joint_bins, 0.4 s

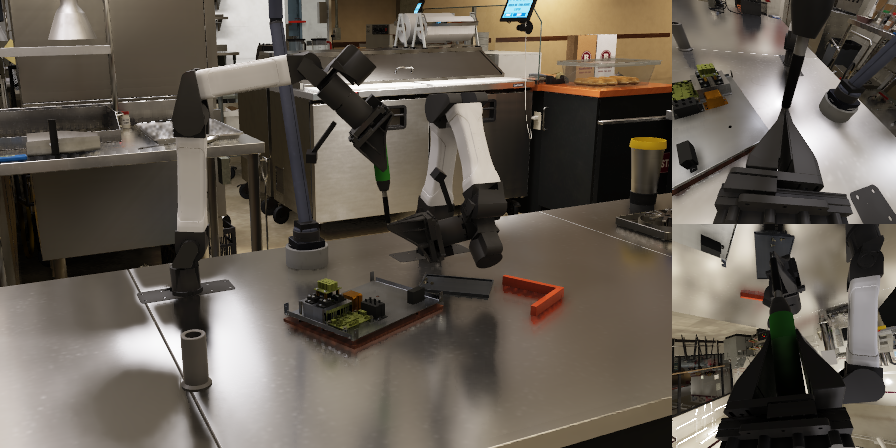R joints 68 3 78 53 90 0, 213 85 1024, 27 67 -69, -93 37 0, 30. L joints 6 14 135 71 17 48, 222 109 892, -28 -93 -22, -96 29 -2, 1. Camera 1538 -589 1307, -89 38 -26, 40 92 -2

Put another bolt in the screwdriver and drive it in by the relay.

128 139 112 140 128 128 69 128 128 128 128 128 128 0
